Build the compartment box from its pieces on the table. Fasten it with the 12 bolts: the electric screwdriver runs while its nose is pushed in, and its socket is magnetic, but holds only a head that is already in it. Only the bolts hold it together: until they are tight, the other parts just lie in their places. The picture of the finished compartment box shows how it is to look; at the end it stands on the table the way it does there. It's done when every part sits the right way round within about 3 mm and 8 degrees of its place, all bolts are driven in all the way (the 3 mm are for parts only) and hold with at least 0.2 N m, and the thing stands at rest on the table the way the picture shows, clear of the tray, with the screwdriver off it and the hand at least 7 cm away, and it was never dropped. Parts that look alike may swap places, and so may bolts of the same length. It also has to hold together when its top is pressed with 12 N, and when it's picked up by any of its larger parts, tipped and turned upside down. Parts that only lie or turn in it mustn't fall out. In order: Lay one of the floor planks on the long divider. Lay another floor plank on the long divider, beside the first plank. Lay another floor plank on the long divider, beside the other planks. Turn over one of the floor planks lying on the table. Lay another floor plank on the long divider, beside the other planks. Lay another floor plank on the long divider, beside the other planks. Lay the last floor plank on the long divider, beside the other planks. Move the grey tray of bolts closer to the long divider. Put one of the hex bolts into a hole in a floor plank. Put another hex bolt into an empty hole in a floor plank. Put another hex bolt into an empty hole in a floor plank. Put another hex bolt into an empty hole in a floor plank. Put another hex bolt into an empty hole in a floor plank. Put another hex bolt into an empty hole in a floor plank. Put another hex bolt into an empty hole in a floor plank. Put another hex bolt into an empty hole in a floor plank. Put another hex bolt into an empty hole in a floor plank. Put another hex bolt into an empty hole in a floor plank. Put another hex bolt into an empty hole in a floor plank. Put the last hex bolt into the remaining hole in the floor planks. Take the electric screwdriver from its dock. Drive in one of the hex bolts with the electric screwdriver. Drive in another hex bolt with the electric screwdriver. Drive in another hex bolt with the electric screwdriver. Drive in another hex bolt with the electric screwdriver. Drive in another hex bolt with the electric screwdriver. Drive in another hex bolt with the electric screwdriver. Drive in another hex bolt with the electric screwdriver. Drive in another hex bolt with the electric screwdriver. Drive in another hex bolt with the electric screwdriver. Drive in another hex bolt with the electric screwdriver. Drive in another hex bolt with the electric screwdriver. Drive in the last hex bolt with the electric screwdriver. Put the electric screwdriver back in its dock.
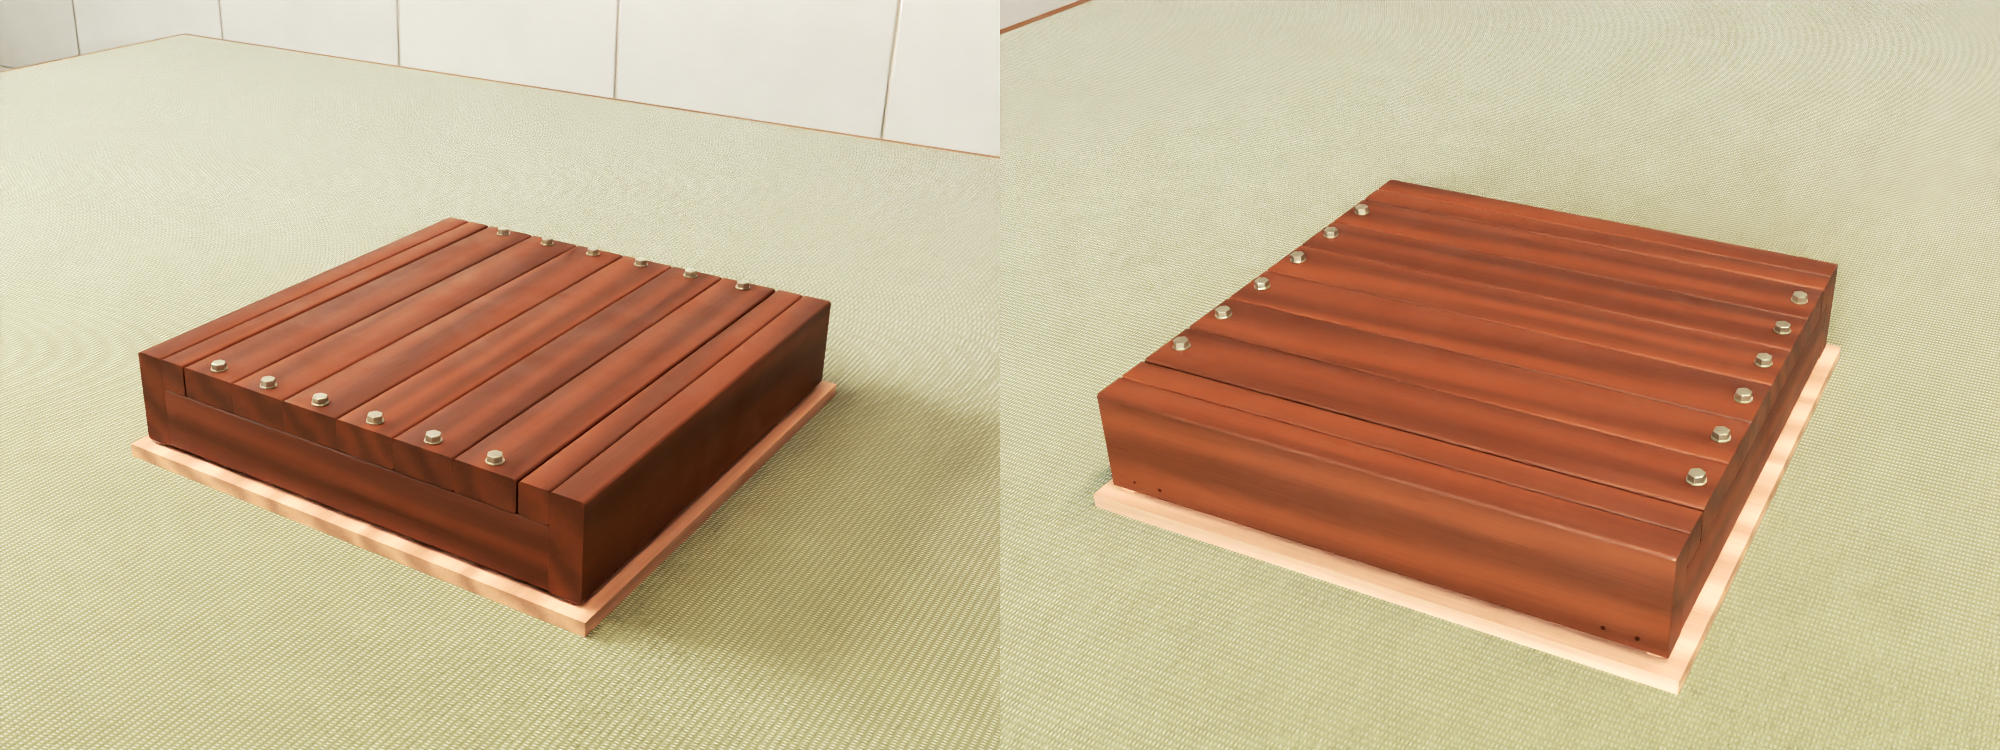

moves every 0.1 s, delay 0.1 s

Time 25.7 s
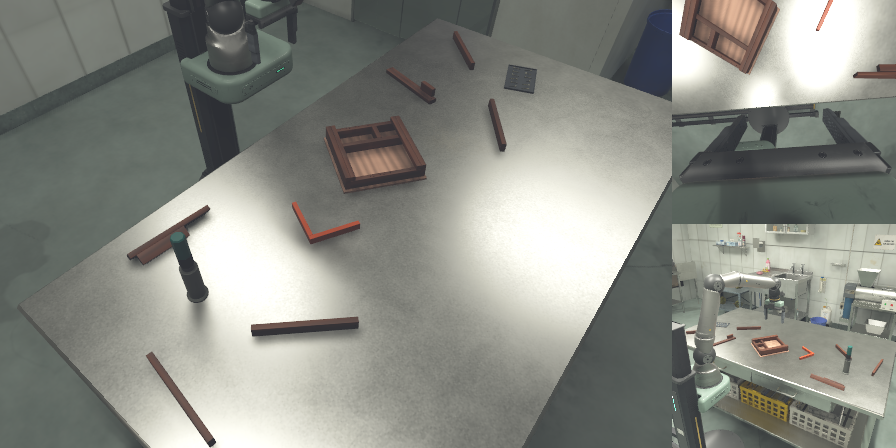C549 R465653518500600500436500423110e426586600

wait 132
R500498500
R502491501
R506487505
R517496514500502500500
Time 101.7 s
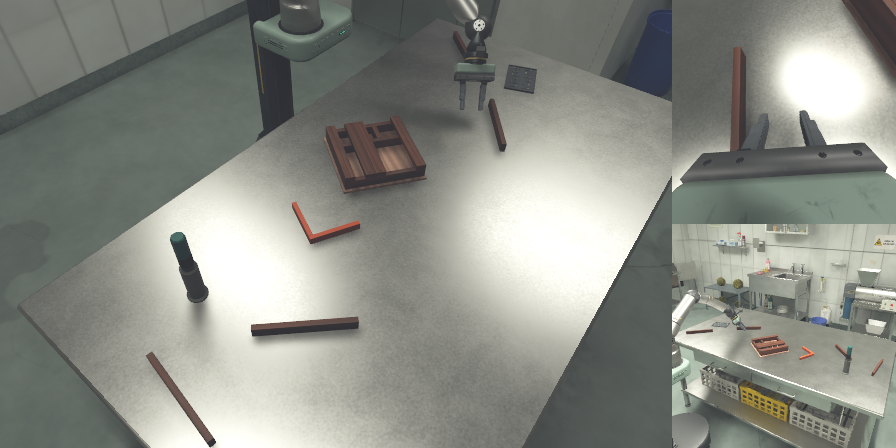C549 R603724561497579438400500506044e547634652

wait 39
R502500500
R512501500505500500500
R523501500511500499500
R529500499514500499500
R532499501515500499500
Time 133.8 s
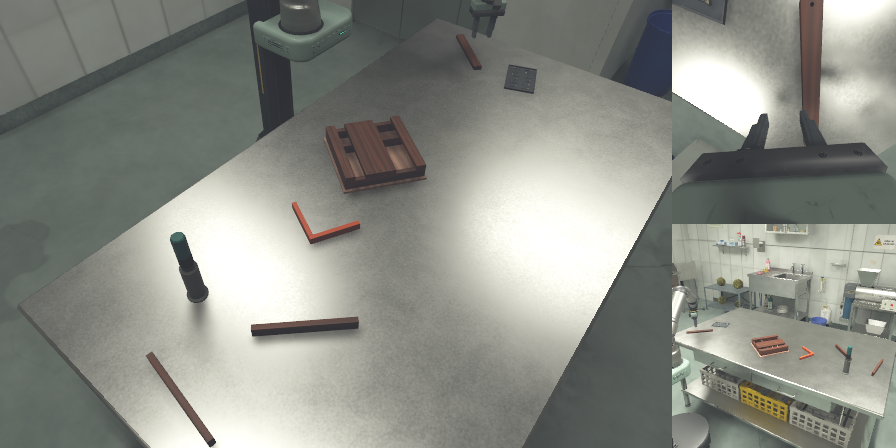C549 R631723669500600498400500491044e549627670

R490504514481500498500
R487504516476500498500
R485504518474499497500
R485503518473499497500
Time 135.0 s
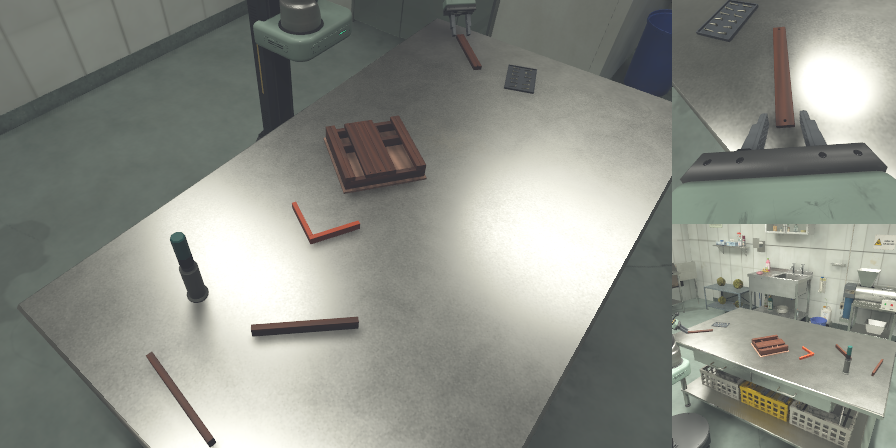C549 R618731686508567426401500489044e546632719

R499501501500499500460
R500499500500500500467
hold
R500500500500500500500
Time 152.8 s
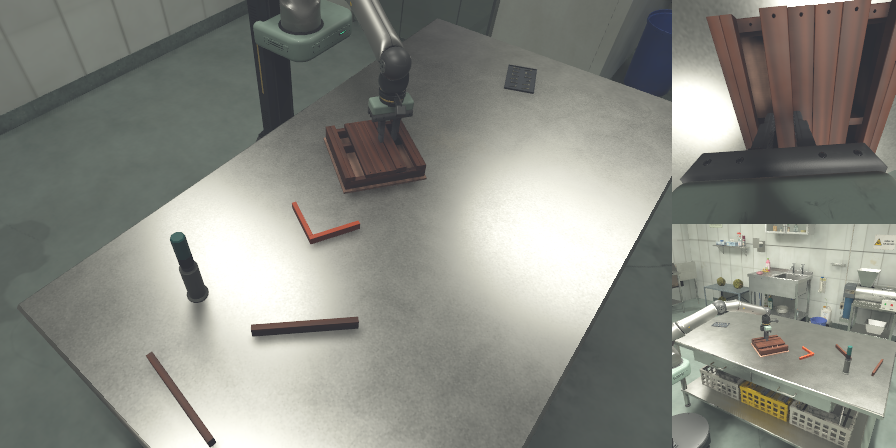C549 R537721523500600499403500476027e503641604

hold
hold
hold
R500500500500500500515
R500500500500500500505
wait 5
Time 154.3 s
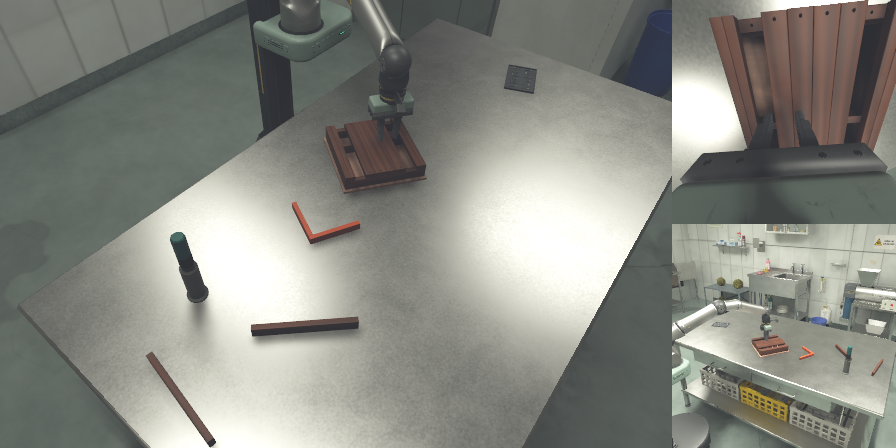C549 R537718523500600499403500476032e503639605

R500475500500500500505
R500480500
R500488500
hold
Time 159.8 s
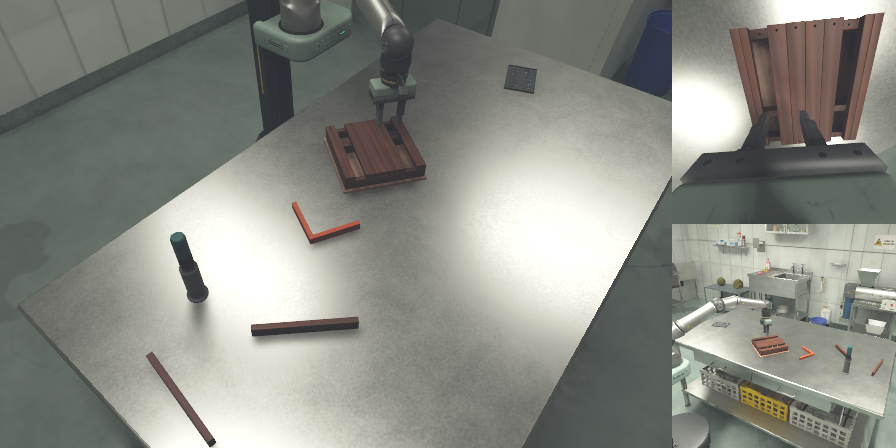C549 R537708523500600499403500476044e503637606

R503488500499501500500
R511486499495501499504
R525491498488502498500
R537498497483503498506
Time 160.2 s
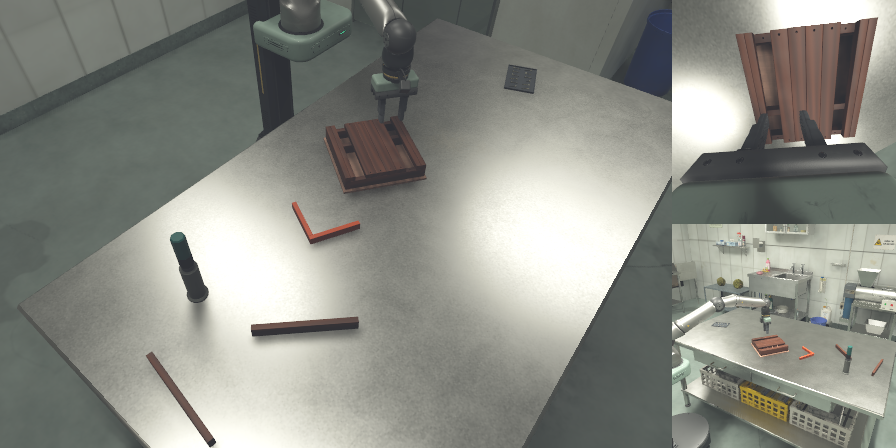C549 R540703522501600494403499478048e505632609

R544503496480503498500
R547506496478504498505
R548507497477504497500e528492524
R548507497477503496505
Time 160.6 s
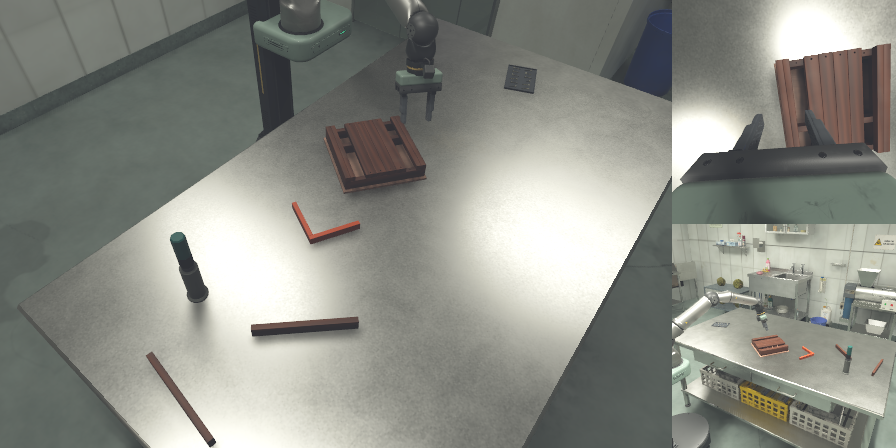C549 R560705521503593464401496484059e516628619

R547506496477503496500
R548506496477503496506
R547505497478503496500
R541504498481502496500
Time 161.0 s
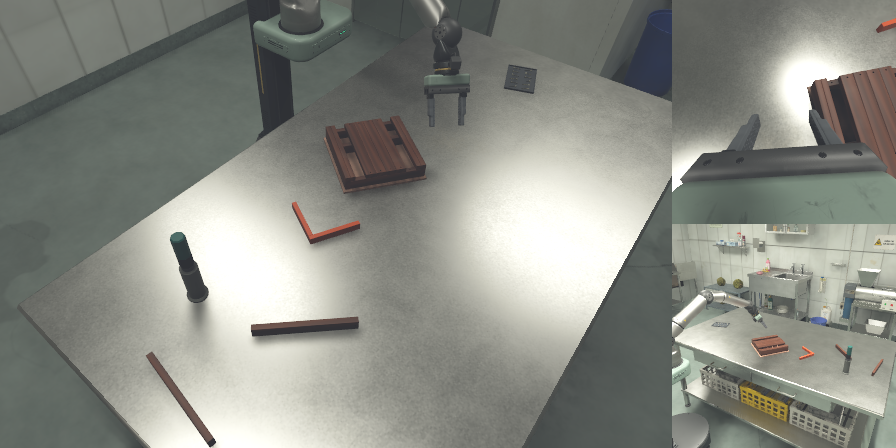C549 R578707519505578438401498489070e529631627

R532502499485502497500
R520500499490501498500
R509501500495500499500
R501500500
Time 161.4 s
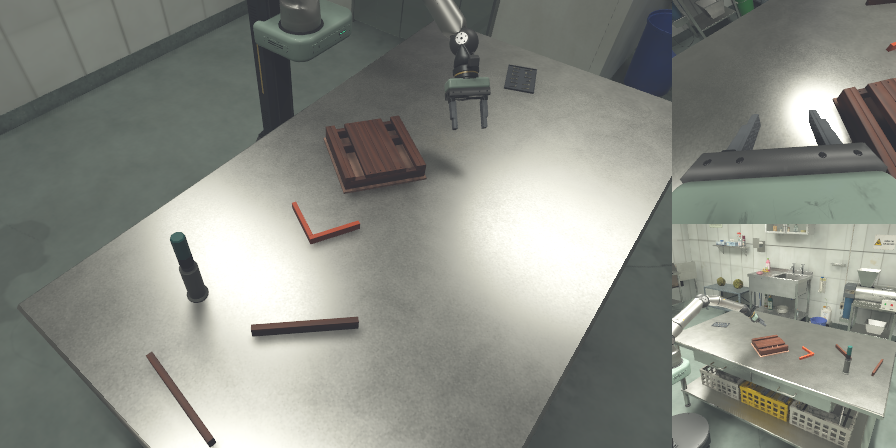C549 R592709519507563422400500491070e543641636

hold
R500500500
hold
B500497500
B500492500
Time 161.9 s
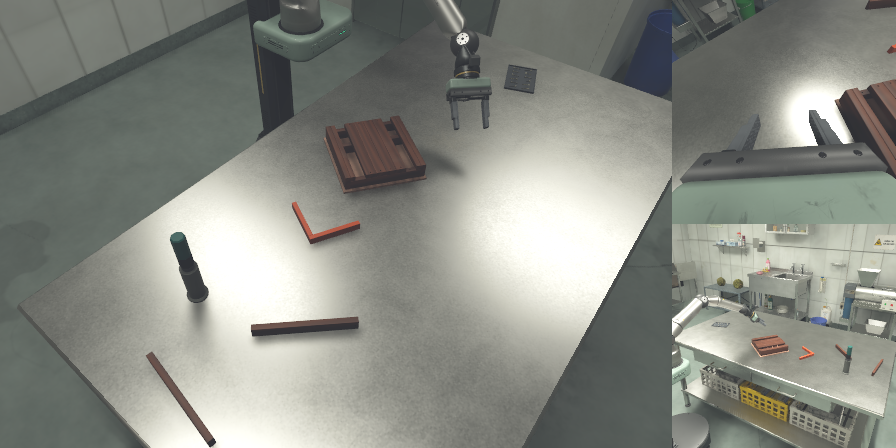C549 R593709519507561421400500491070e543641637

B500485500
B500478500
B500472500
B500466500
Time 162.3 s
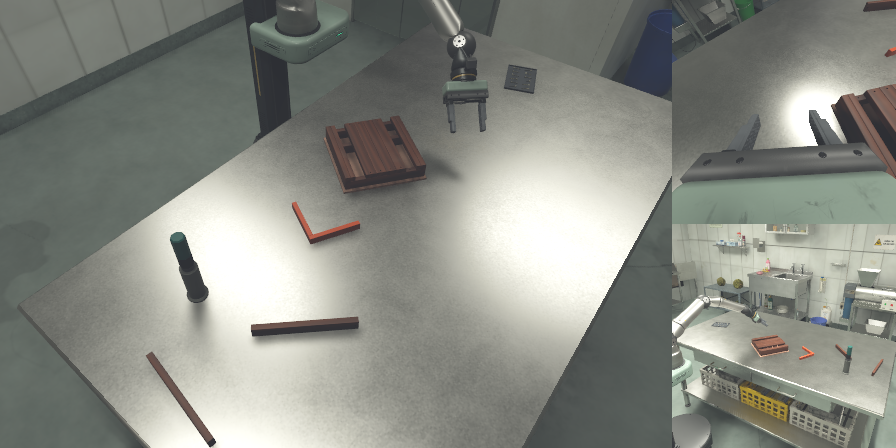C549 R589708514507561421400500491070e540641632

B500460500
B500455499
B500450499
B500445500
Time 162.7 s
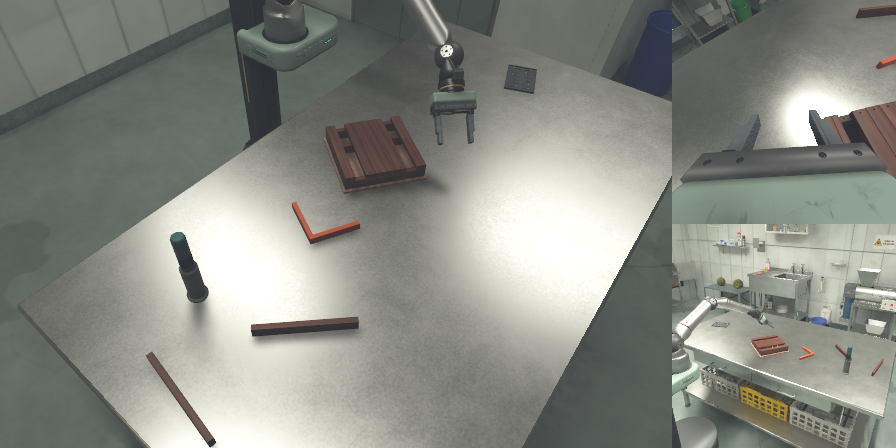C549 R578709501507561421400500492070e529641619

B500441500
B500438500
B500435499
B500432499
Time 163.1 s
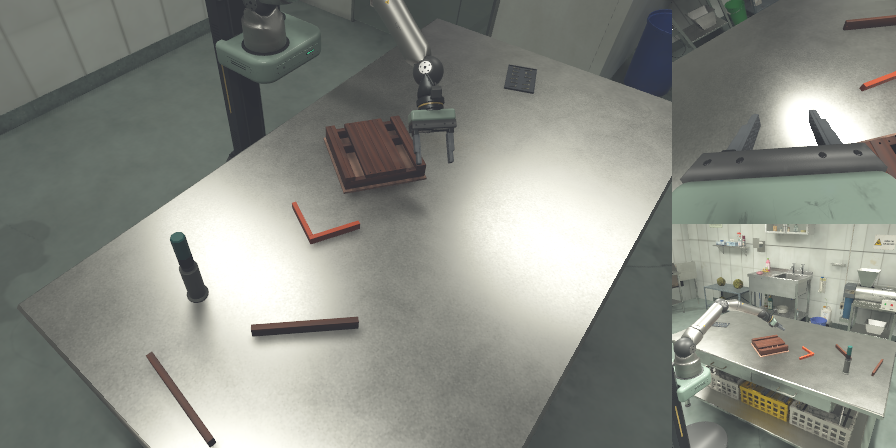C549 R561709481507561421400500492070e512641599

B500430500
B500429500
B501429499
B501429499
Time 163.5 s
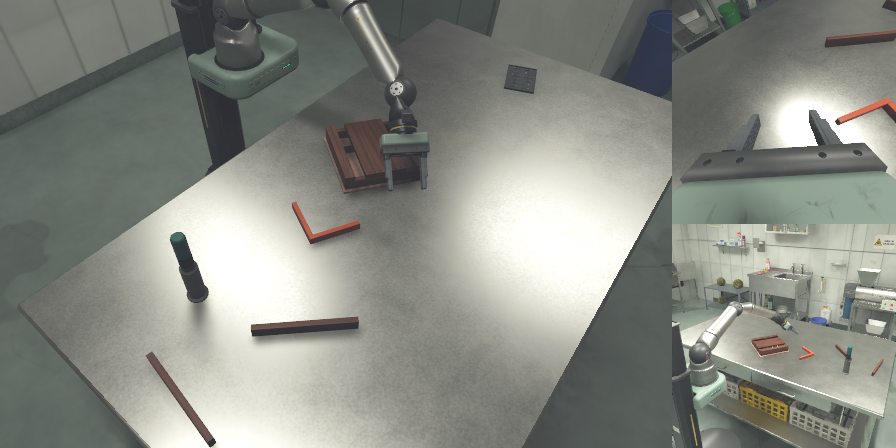C549 R541709457507561421400500492070e492641575

B500430500
B500431500
B500432500
B500435499
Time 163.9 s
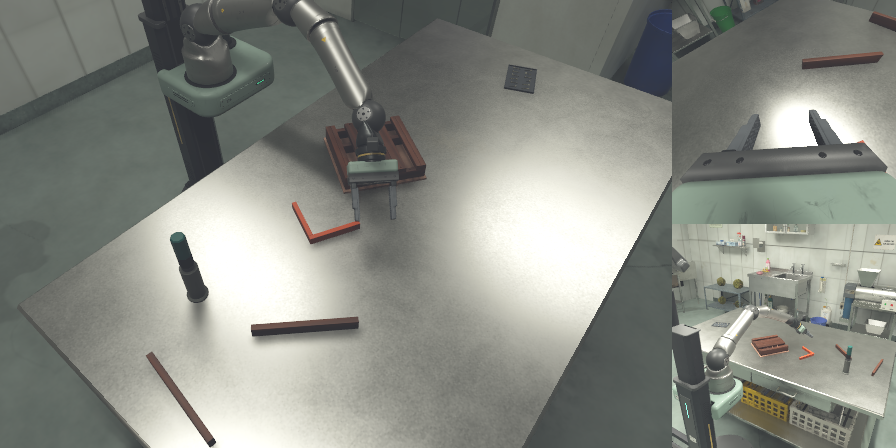C549 R518709430506561421400500492070e467641545

B500438499
B501442500
B501446500
B500451500
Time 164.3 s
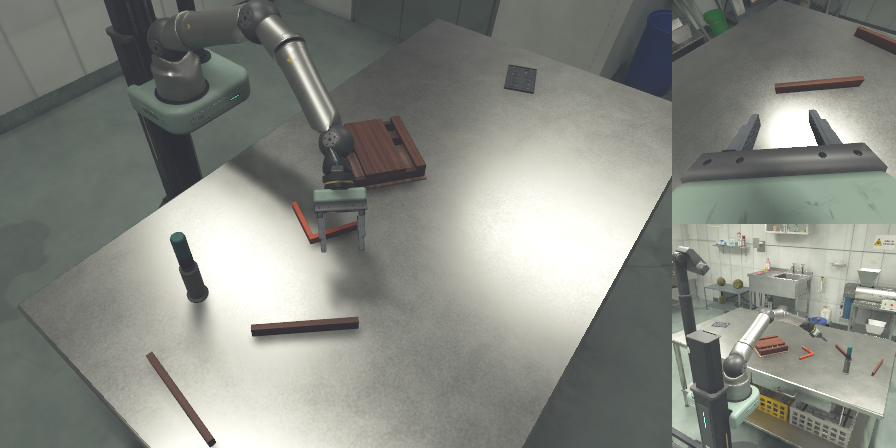C549 R503708411506561421400500492070e455641530

B500456500
B500461500
B500467499
B500473499
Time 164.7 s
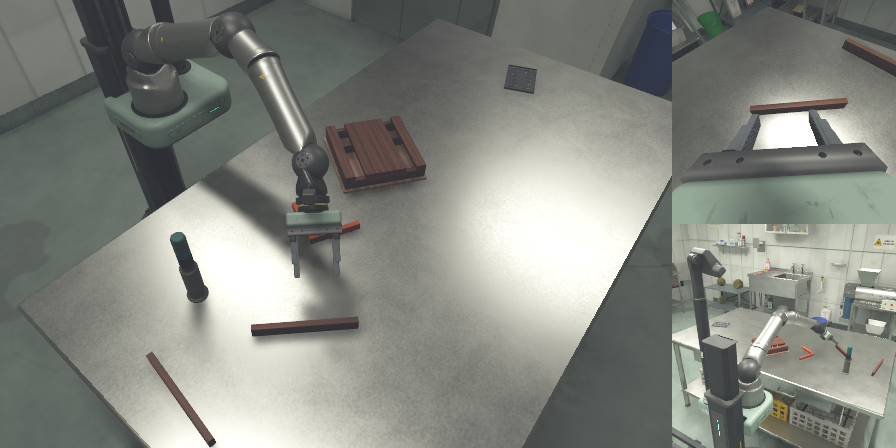C549 R490709396506561421400500492070e442641514

B500480500
B500486500
B500493500
hold
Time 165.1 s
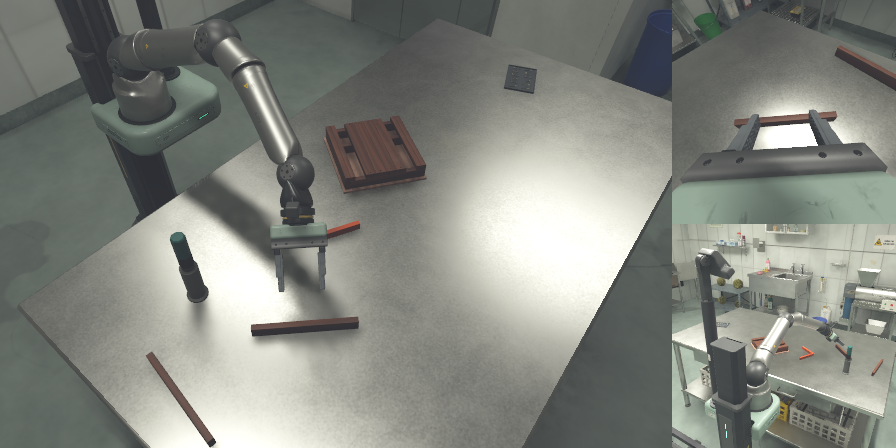C549 R483709388506561421400500492070e435641506

hold
hold
hold
hold
hold
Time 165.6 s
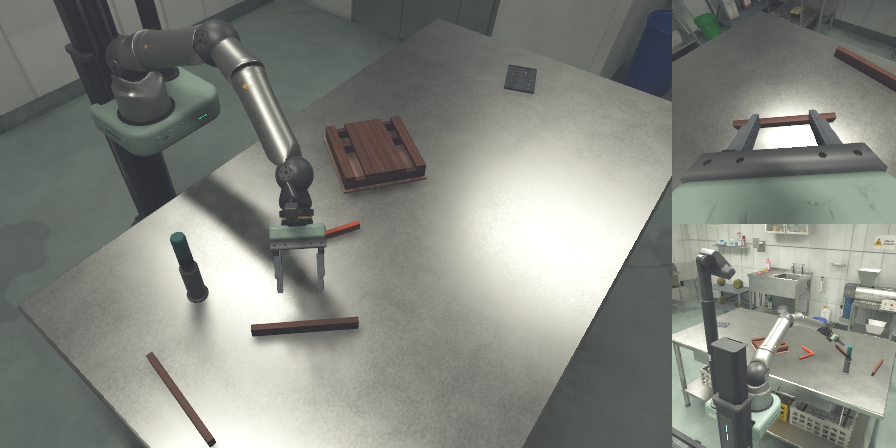C549 R483709388506561421400500492070e435641507

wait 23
R501506493
R503514484
R504522476
R505525474
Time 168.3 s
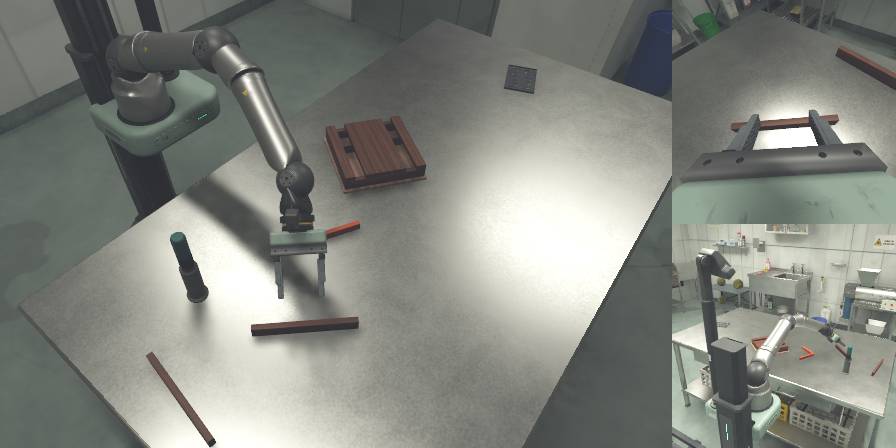C549 R484712384506561421400500492070e435646503

R504524478
R502521486
R501518491
R501518493
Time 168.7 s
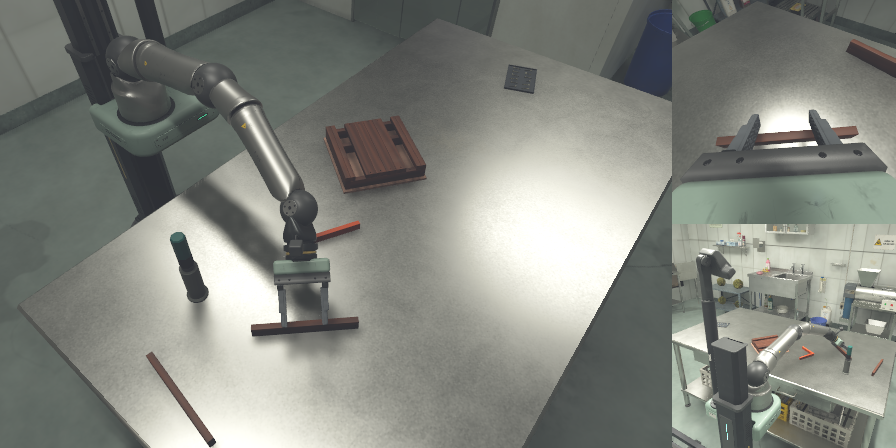C549 R485722375506562421400500493070e432661493

R501514498
R500506505500501500500
R499501509
R499500510
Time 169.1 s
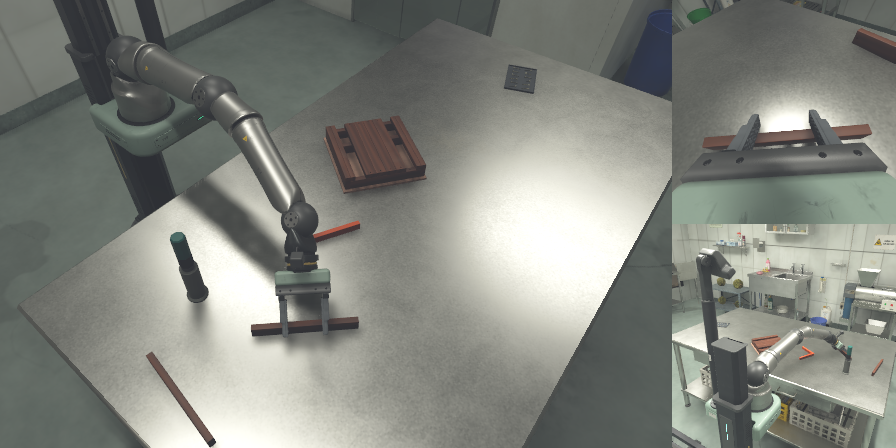C549 R485727375506561421400500493070e433666492

R500504507500500500500
R500507501
R500508498
R500508497
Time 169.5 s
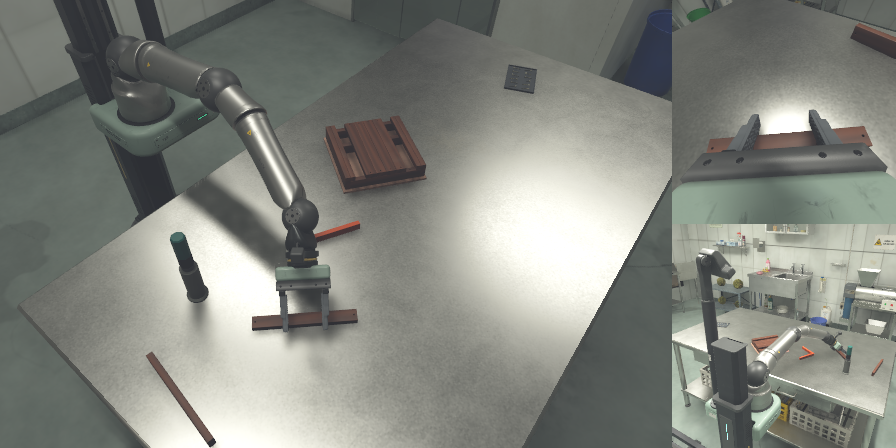C549 R485729377505561421400500493070e434664495

R500506501
R499502507
R500500511
R500501512
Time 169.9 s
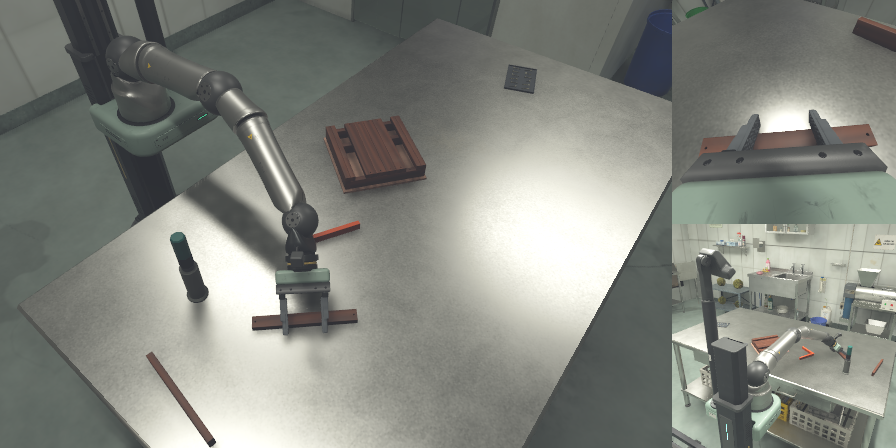C549 R485731378505561421400500493070e435665495

R499502516
R499502523
R499502522
R499502516
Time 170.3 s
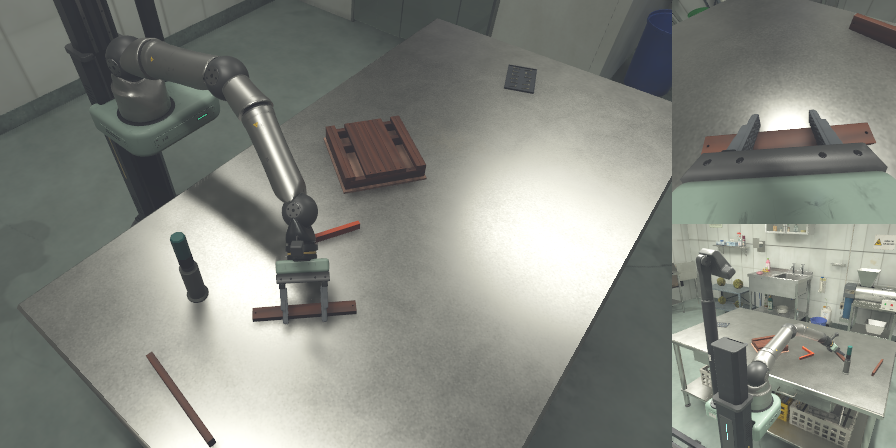C549 R485731385506561421400500493070e439659503

R499498507
R500493500
R500481499
R499470502
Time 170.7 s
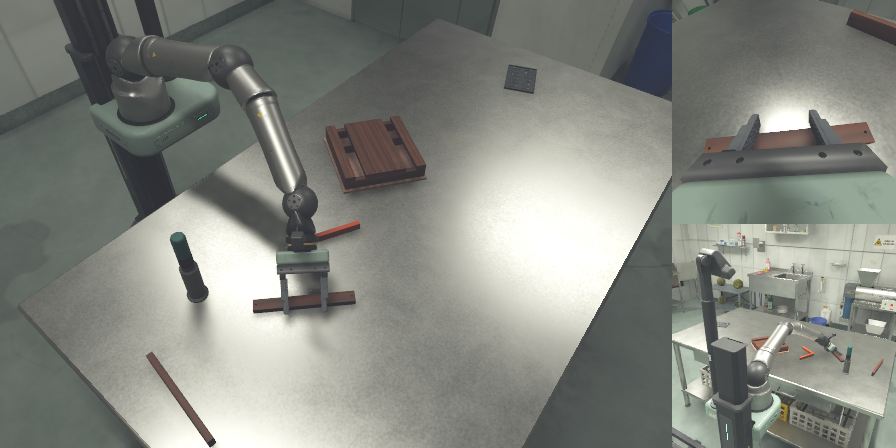C549 R485730389506561421400500493070e441656506

R499467504
R499472504
R500483503
R501493501
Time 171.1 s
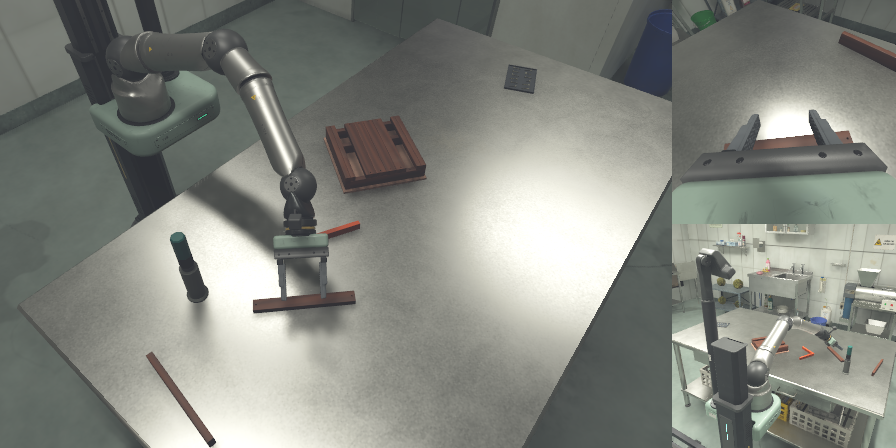C549 R484717390506561421400500493070e438646508

hold
hold
hold
hold
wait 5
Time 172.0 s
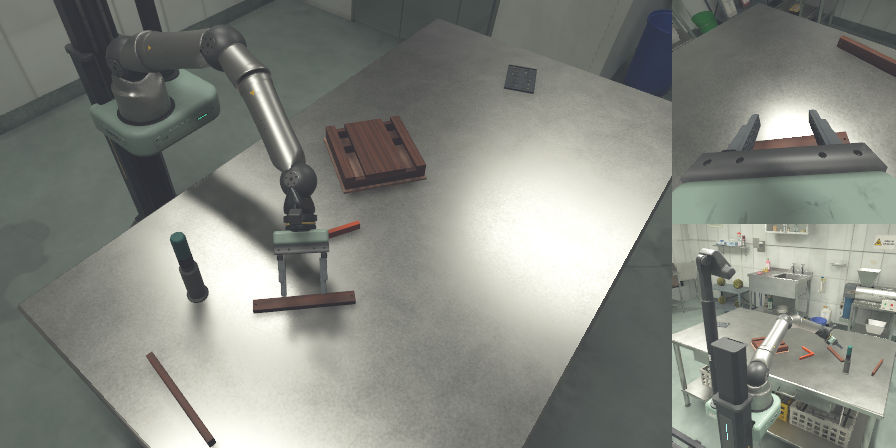C549 R485715390505561421400500493070e438645508

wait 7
R500498501
R500491502
R499487507502499500500
R498492518505499500500
R497499526507499501500
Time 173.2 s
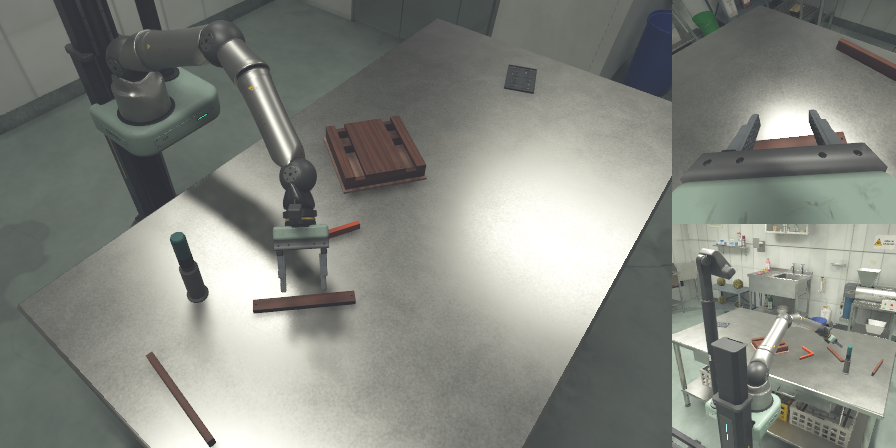C549 R485712392506562422400500492070e437642509

R499504526507498501500
R498505520506499501500
R499504511504500500500
hold
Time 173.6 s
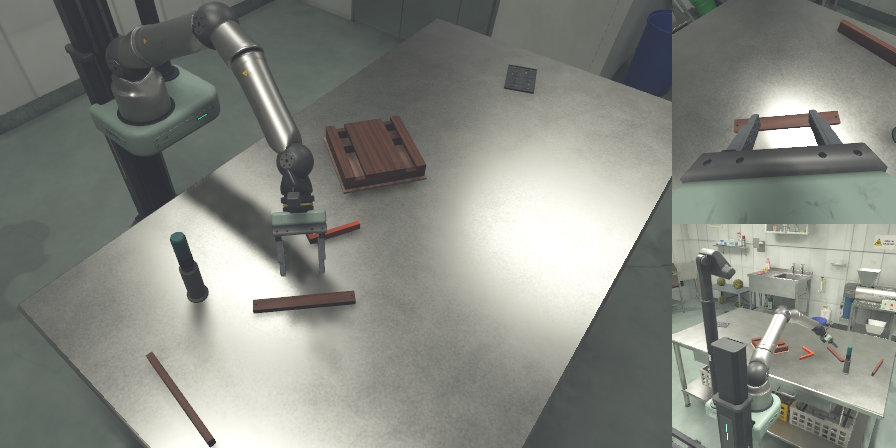C549 R483712402507569428400500491070e435634513

hold
hold
hold
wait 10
R500503497
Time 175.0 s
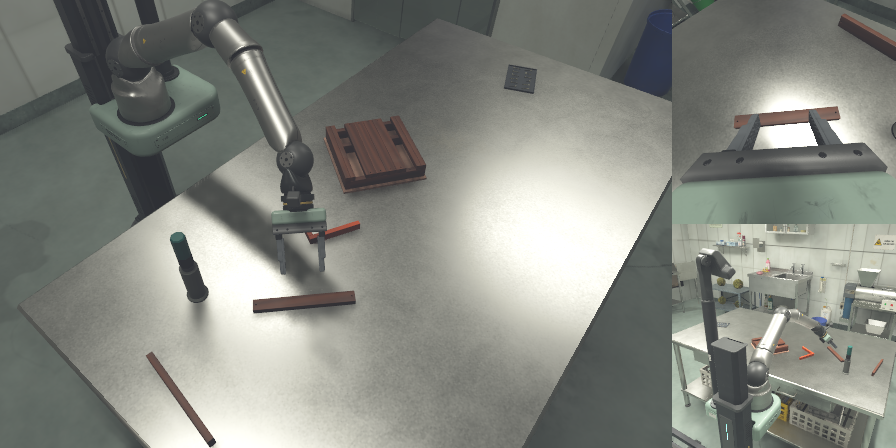C549 R484713403507570429400500491070e434633513

R501510488
R502518478
R503522472
R503523474
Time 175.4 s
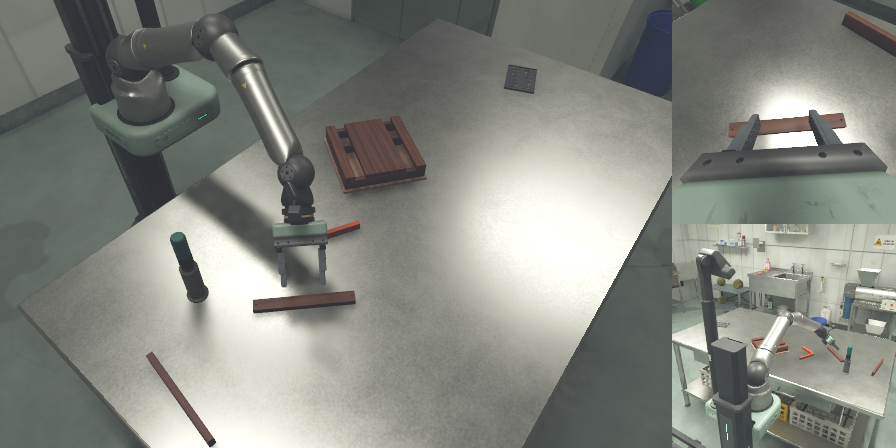C549 R484718396506570429400500491070e435639508

R502521482
R501519490
R500518494
R500516497
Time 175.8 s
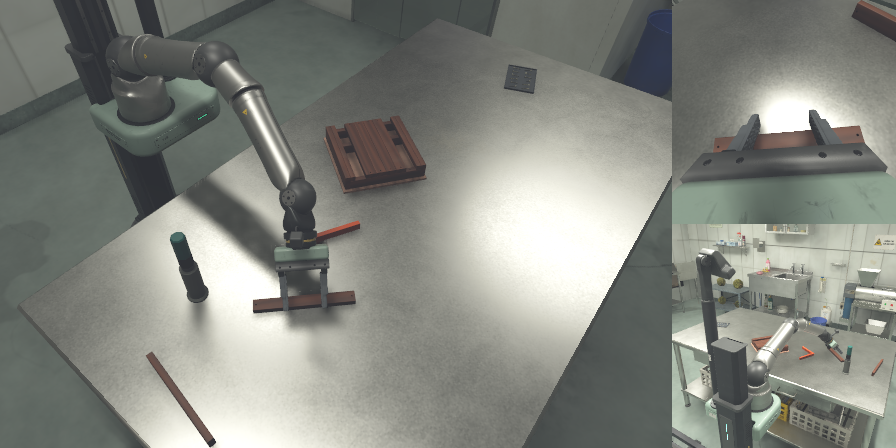C549 R485727389507570429400500491070e434650500

R500510502
R499505508
R499502510
R499501513
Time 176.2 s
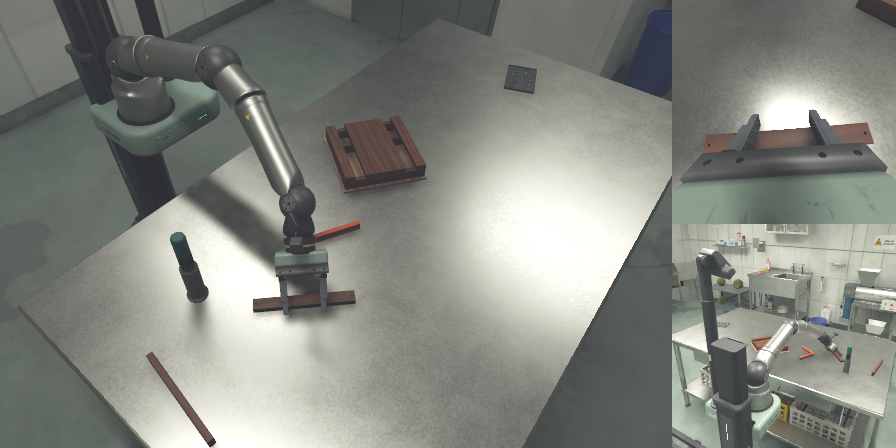C549 R484731391507570429400501491070e436652501

R498502518
R498502524
R498502527
R498502530
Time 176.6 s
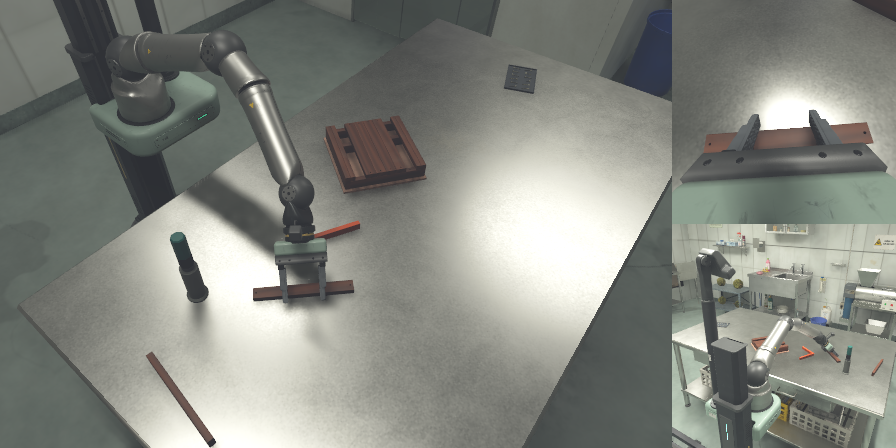C549 R484731400507570429400501490070e439646509

R497502532
R497502531
R497502530
R497502525
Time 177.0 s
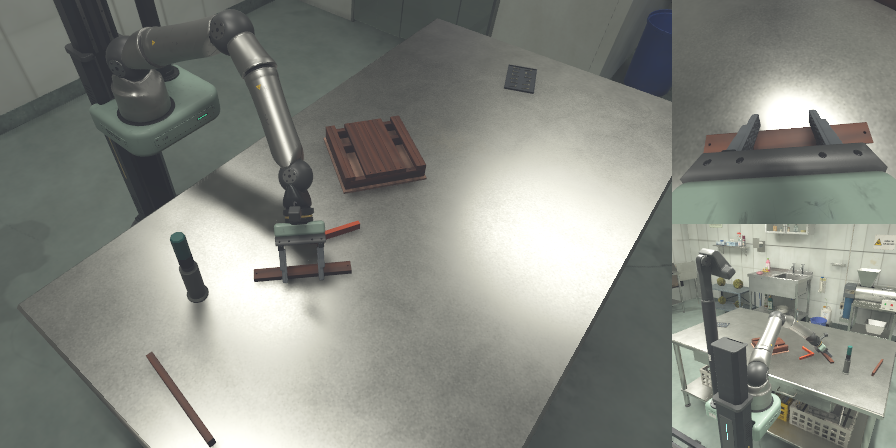C549 R483731411507570429400500490070e442641518

R498502519
R499500510
R500495502
R500485497
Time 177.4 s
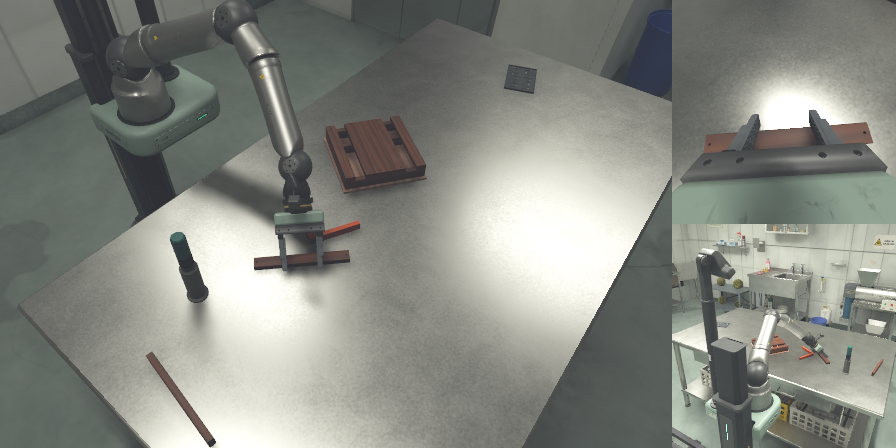C549 R482730418507570429400500490070e443638526

R499472500
R499467504500500500500
R500470505
R500479503e490484501
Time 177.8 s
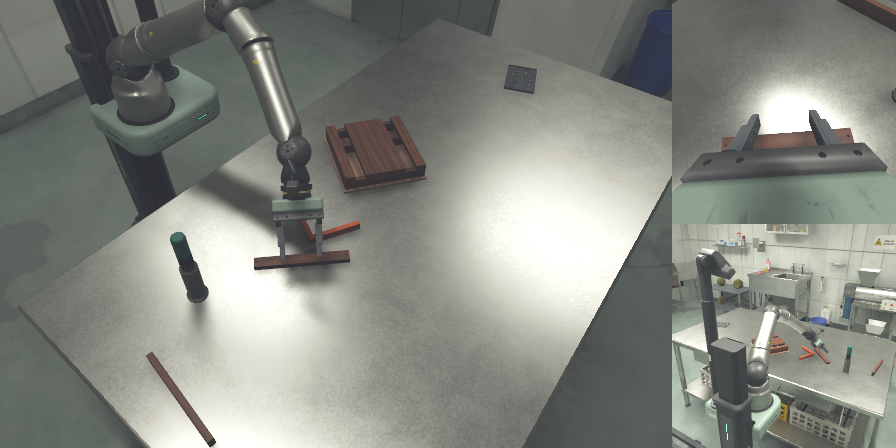C549 R482719419507570429400500490070e440631527

R499490502
hold
R501500500
hold
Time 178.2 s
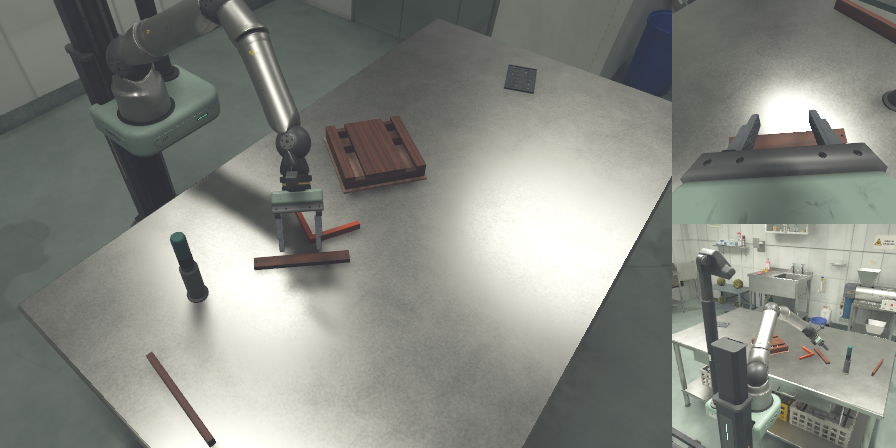C549 R482715419507570429400500490070e437627527

hold
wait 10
R500499500
R499492500501499501500
R499486501502497503497
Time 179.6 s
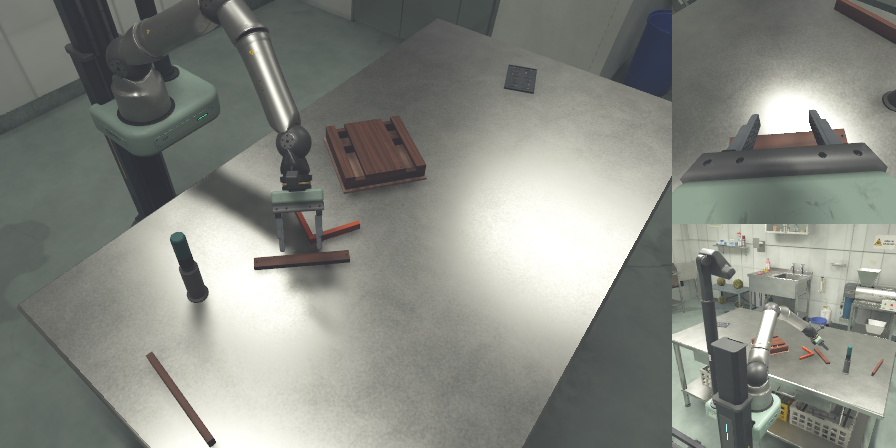C549 R482715419507570429400500490070e437627527

R497490505505490509507
R496499508510483516496
R494505509513478519500
R494508511514475519496
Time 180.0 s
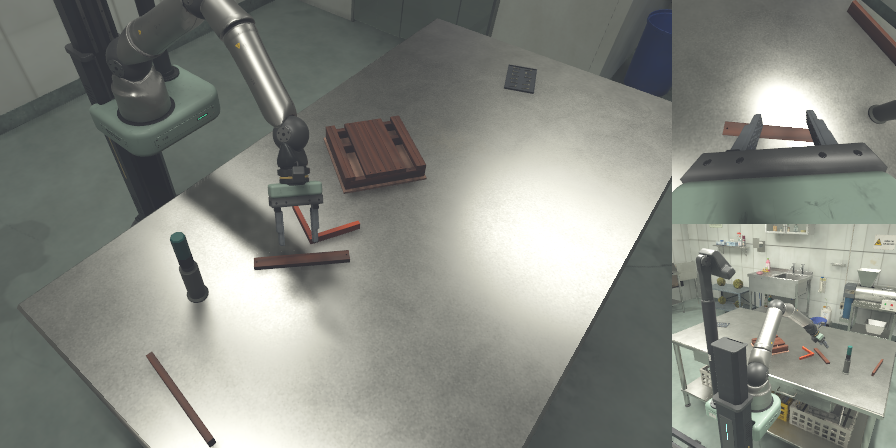C549 R480712422506581441408482466063e427620518

R495509512514473518500
R494510512515471517496
R493511512515470515500
R494510512515470513496
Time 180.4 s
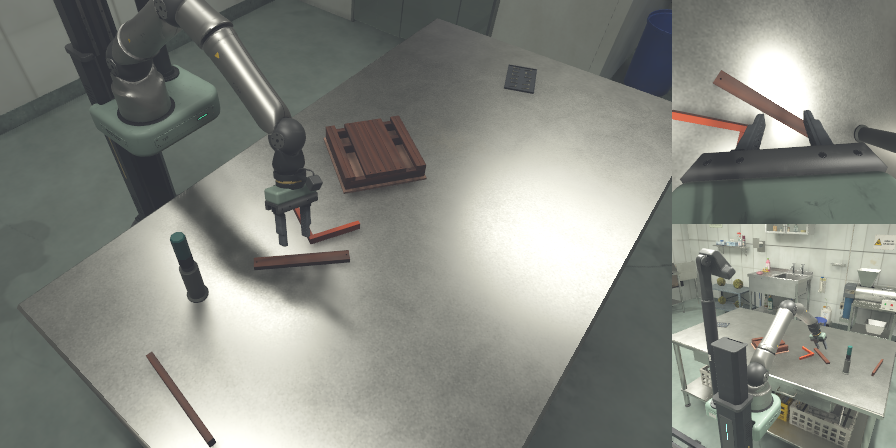C549 R478716427504591460433473431055e419619508

R494510512515469512500
R494510513516468510495
R494509512516469507500
R494509511514471505500
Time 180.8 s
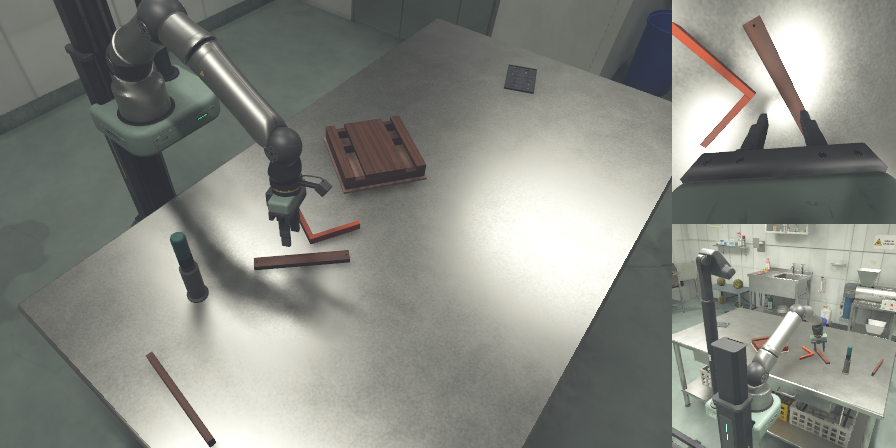C549 R475720433502599484477485404046e412623496

R495507509511477503500
R497504507509483502500
R498503504505491501500
hold
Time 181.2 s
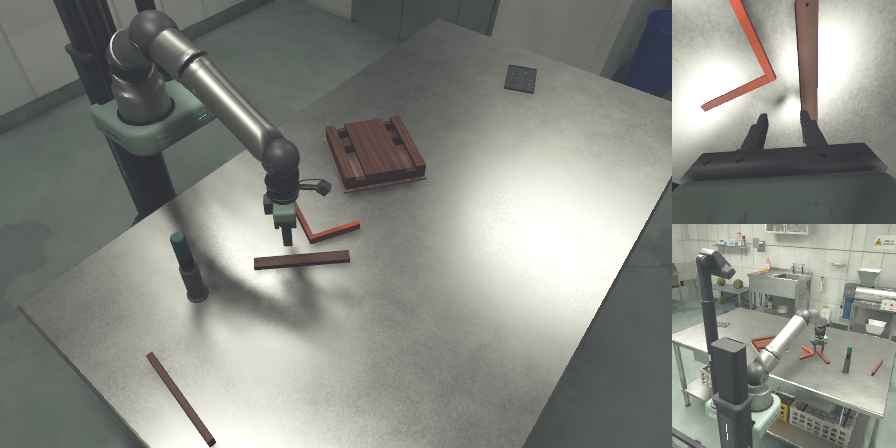C549 R473723436500600500509500400046e408628489

R500500500500500500500
hold
R500500500
hold
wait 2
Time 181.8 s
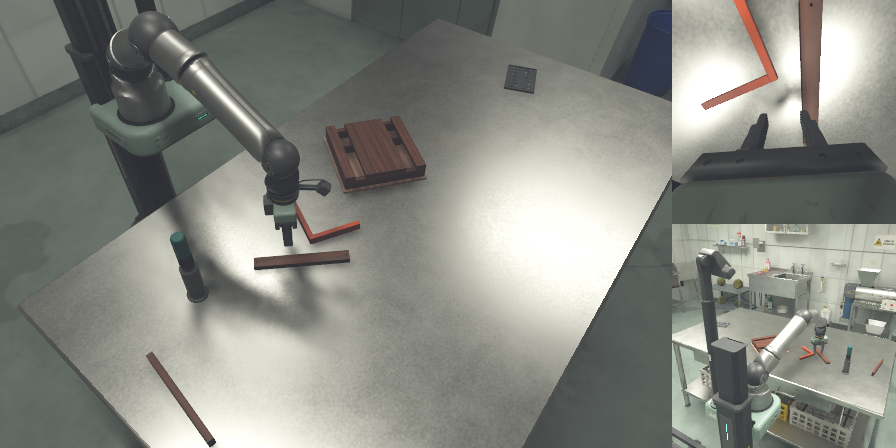C549 R473723436500600500509500400046e408628489

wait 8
R501501497
R505503490
R509505482500499500494
R511507477
R511510479
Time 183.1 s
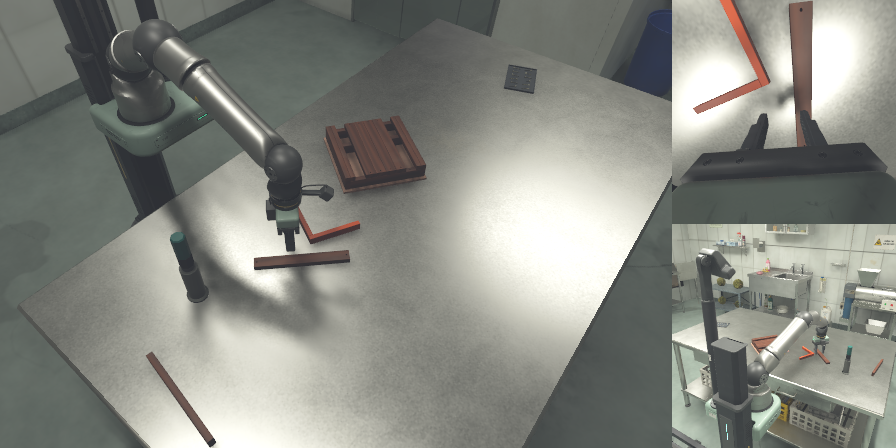C549 R476724431500600500510500400040e411637485

R508512486
R504512494
R501513498
R500512499
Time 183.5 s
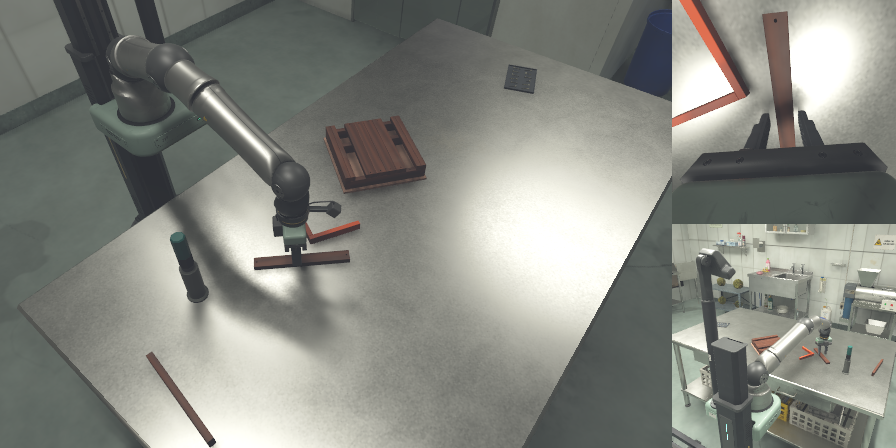C549 R479728426500600500510500400040e414643483

hold
R499501500
R499500500500500500460
R500500500
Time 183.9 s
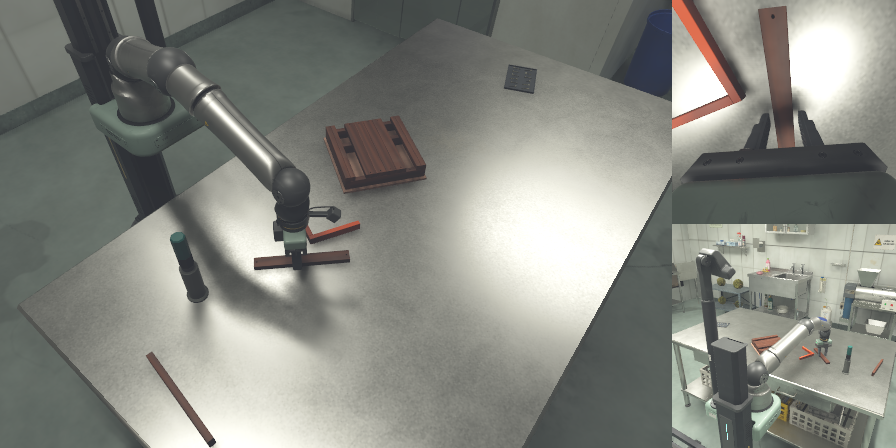C549 R479732425500600500510500400040e414645483

hold
hold
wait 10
R500496501
R501487503500501500500
